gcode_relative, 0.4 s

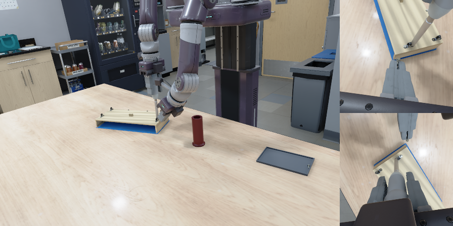R 426 7 175, 2 0 -100, 100 2 2, 36. L 461 81 86, 0 -67 -74, -100 0 0, 2. Base. Camera 1031 804 487, -59 -70 -39, -73 67 -10

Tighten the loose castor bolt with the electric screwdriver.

T1 G91 G1 X0.6 Y-0.8 Z-5.2 A0.3 B0.5 C-18.6 S0.0
T2 G91 G1 X0.0 Y0.0 Z0.0 A0.0 B0.0 C0.0 S0.1
